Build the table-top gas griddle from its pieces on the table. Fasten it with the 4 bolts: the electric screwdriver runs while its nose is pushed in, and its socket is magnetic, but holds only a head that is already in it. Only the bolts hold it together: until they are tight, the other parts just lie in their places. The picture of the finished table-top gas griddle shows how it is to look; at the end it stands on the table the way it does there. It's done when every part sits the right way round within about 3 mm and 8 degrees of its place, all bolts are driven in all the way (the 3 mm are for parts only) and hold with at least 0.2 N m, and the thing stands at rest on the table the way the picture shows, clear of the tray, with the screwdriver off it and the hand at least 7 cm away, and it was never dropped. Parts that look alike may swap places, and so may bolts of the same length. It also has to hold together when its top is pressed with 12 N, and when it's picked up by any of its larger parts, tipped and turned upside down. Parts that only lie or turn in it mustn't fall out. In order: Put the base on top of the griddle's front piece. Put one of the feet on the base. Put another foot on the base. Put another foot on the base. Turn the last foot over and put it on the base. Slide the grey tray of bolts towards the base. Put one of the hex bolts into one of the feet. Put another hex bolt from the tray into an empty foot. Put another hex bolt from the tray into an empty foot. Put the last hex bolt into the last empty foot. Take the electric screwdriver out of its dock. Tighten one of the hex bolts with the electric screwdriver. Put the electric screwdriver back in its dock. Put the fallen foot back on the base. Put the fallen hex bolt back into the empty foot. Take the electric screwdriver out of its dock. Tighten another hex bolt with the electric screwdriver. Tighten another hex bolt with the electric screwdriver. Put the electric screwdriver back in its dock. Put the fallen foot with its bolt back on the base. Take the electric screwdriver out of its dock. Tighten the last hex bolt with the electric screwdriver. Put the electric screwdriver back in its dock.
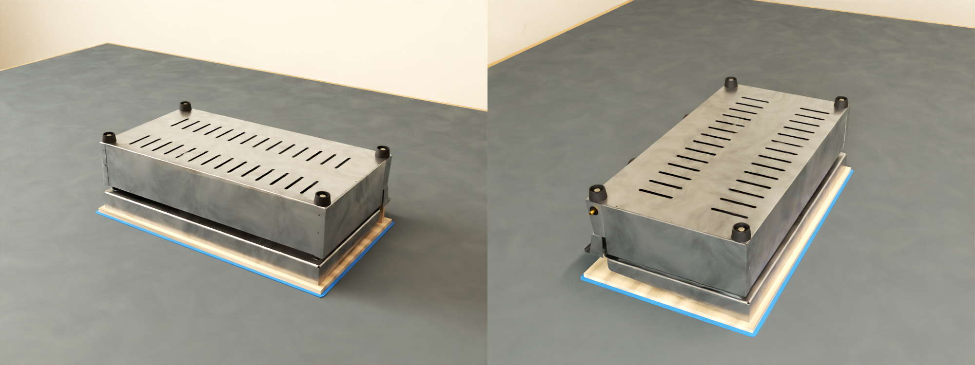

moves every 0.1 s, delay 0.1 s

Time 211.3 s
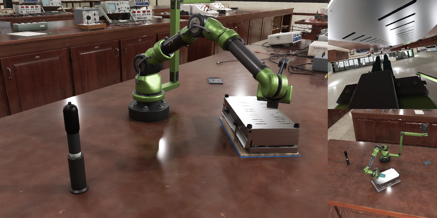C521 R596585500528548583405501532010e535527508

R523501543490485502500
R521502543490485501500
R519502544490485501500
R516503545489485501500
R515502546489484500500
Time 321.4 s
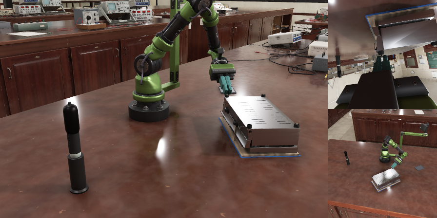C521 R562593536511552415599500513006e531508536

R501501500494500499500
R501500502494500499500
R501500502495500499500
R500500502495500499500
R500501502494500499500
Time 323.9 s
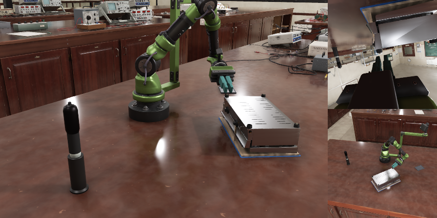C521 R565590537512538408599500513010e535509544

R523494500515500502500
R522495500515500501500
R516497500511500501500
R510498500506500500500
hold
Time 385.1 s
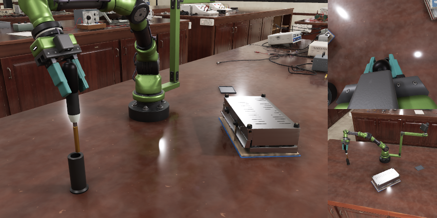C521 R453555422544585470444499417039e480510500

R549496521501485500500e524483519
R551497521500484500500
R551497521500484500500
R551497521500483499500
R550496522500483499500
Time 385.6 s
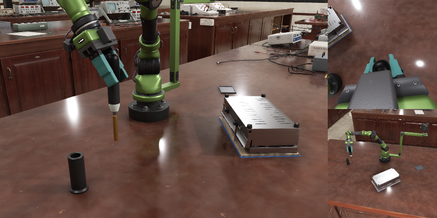C521 R479553434550585483469499405039e491502512

R550497522501484500500
R550497522501484500500e513492519
R551497522500484500500
R550496522500484500500
R550496522500484500500
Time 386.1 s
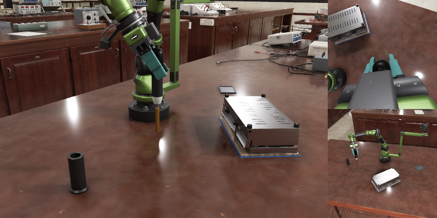C521 R506552446553585499499500400039e496497522

R551496522500484500500
R551496522500484500500
R550496521500484500500
R549496520500484499500
R549497520500484499500
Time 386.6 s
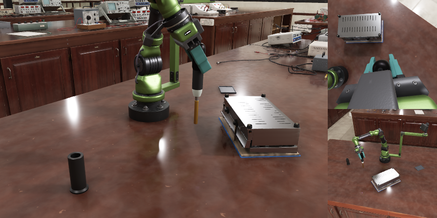C521 R533550457550585514528500404039e500496527

R549497520500484500500e517504500
R548497520500485500500
R547498520500485500500
R541500517500487500500
R533504514501490500500
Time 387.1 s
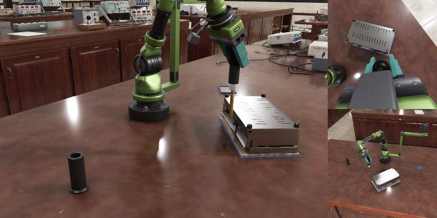C521 R559549468544585528554500416039e509499525

R519506509501494499500
R508506504500497499500
hold
hold
R500499500
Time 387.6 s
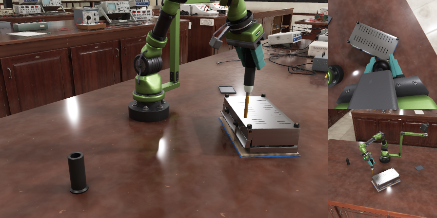C521 R566552472542585532561500421039e511500525

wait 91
R500500498500500499500
R500500496501500498500
R498501493502500496500
R497501491502500494500
R496503491503500494500
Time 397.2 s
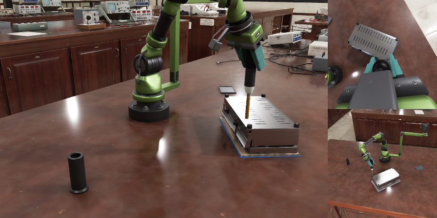C521 R566552469546582534561499421039e511501522

R496504493503500495500
R497504495502500496500
R498504497501500497500
R499504499
R499504500
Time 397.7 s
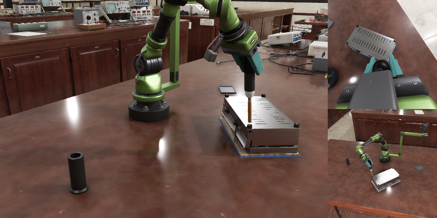C521 R564555466552577537561497421039e511502519

hold
R500501500
R500501500
R500502500
hold
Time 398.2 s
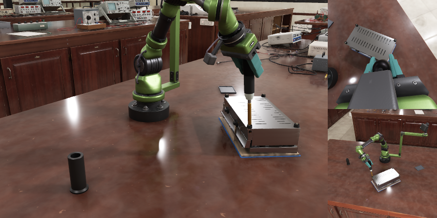C521 R564556467552577537561497421039e511502519

R500503499
R501504498
R502504499
R502503500
R502503502
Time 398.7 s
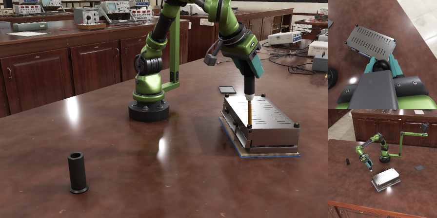C521 R564556466552577537561497421039e511503519

R502503504
R501503504
R499503502
R497503501
R497503499
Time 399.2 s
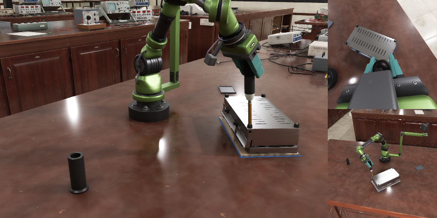C521 R564556467553576537561496421039e510502520

R498503498
R501503498499500503500
R504503500498500505500
R508503503496500507500
R510503504496500508500
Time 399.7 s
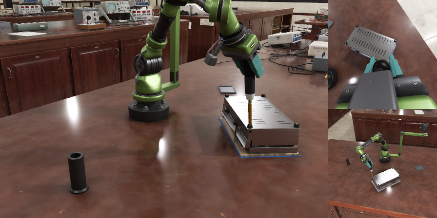C521 R566556467551578537561498421039e512502520

R510503504496500507500
R509503504496501506500
R506503503497500504500
hold
R501502499500500500500
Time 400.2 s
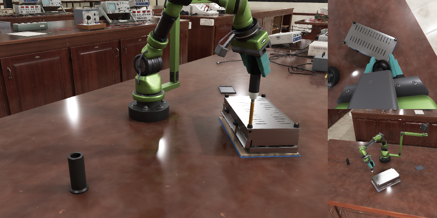C521 R570556470542585532561500421039e514502522

R500502499
hold
hold
R500503500
R499504501
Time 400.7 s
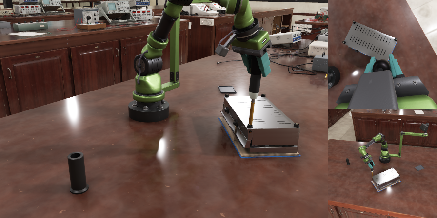C521 R570556469542585532561500421039e514503522

R498505501
R497506501
R497505499e504501501
R497504498
R498505497
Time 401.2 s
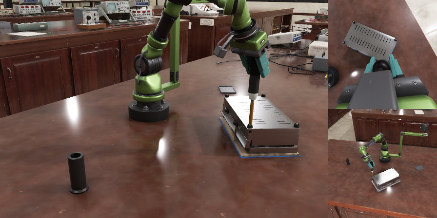C521 R569557469544584532561499421039e514502523

R500505497
R501505497
R502505498
R502504499
R502504501
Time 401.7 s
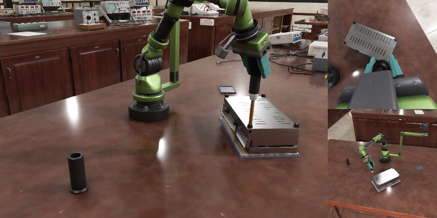C521 R570557469542584533561501421039e515503522

R500504502
R499504502
R498504501
R498505501
R498505499
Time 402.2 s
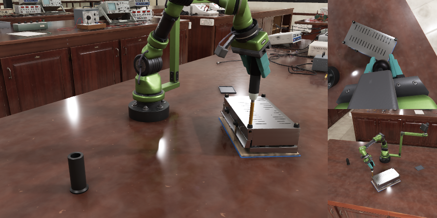C521 R569557470543585532561499421039e515502523

R498505498
R499505498
R500505498
hold
R501505499
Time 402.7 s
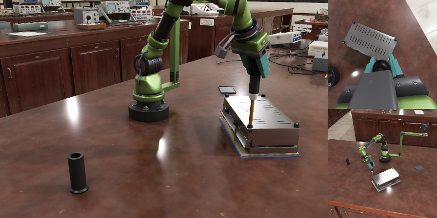C521 R570557469543584533561500421039e515503522

hold
R501505500
R500505501
hold
R499505501
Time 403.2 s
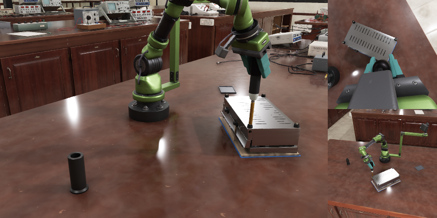C521 R570557469542585532561500420039e515503522

R498505500
hold
R499505499
hold
R499505499
hold
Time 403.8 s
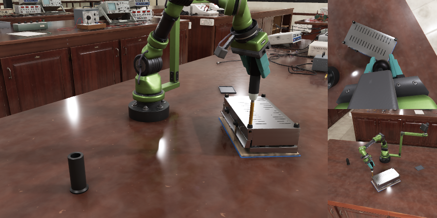C521 R569557469543584532561499421039e515503522

R500505499
R500506500
hold
hold
hold
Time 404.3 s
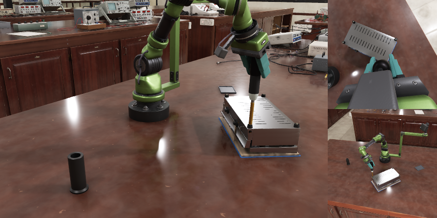C521 R570557469543584532561499421039e515503522

hold
hold
hold
R500507499
hold
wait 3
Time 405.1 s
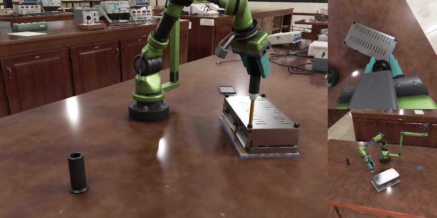C521 R570557469543584532561500421039e515503522

R500508500
hold
hold
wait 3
R499509499
hold
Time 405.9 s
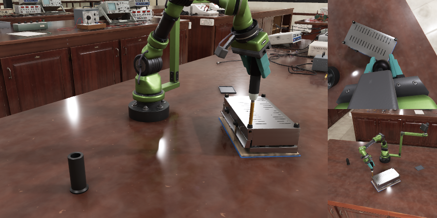C521 R570557469543585532561500421039e515503522

hold
hold
hold
hold
hold
hold
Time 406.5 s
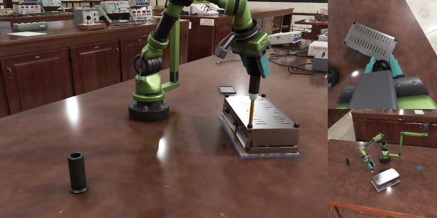C521 R570557469543584532561500421039e515503522

hold
hold
hold
hold
hold
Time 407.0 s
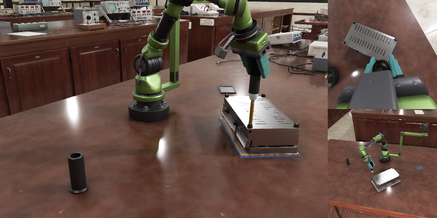C521 R570557469543584532561500421039e515503522

hold
R500510500
hold
R501509501
hold
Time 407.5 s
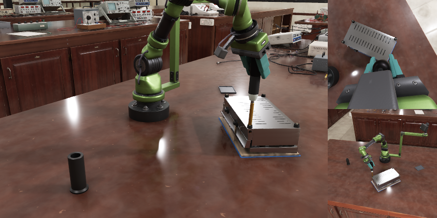C521 R570557469542585531561499421039e515503522

R501508501
hold
R501508501
hold
hold
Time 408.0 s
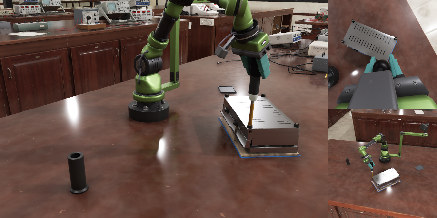C521 R570558469542585531561499421039e515503523

hold
hold
hold
hold
hold
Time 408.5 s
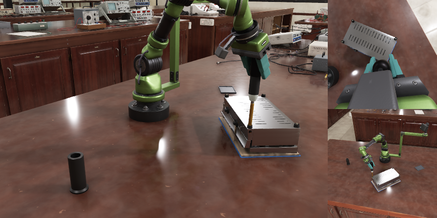C521 R570558469542585531561499421039e515503523

hold
R500507499
hold
R499507499
hold
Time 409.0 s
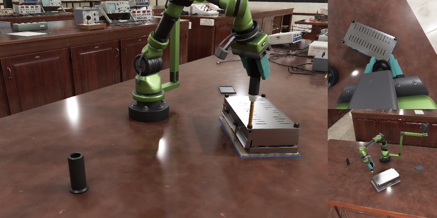C521 R570558469542585532561500421039e515503522

R500507500
hold
hold
hold
hold
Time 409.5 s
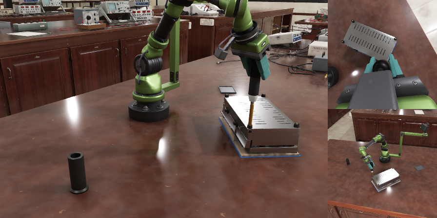C521 R569558469542585532561500421039e515503522

hold
hold
hold
hold
hold
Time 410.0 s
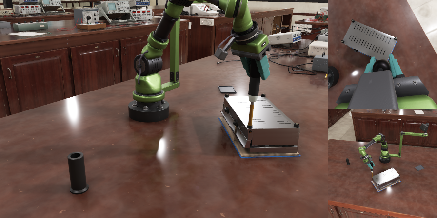C521 R569558469542585532561500421039e515503522

hold
hold
hold
hold
hold
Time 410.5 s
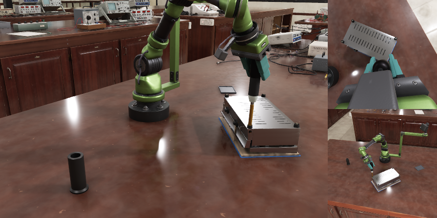C521 R570559469542585532561500421039e515503522

R500505500
hold
R500505500
hold
hold
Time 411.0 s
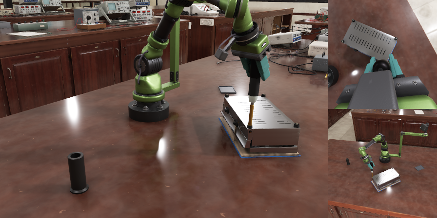C521 R569559469542585532561500421039e515503522

hold
hold
hold
hold
hold
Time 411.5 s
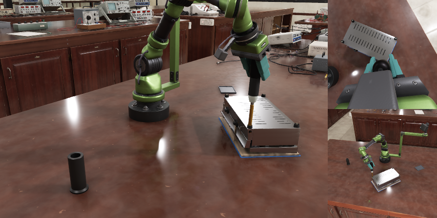C521 R569559469542585532561500421039e515503522

hold
hold
hold
hold
hold
